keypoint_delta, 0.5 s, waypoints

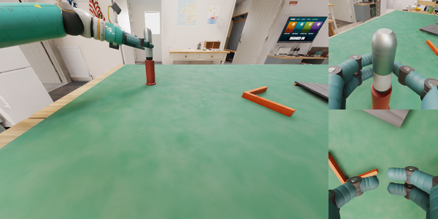R 402 13 221, 0 100 0, 12 0 -99, 10, tips 0 -14 130, 12 13 131, -12 13 131. L -64 21 490, 87 28 41, 43 0 -90, 22, tips 0 20 145, 12 -19 146, -12 -20 146. Base. Camera 175, 0 54 84, 100 0 0

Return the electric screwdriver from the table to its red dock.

R500500500500500504501500496t500499500i500499500m500500500 L500500500503501494498501505t500504500i500497500m500498500 B500500500
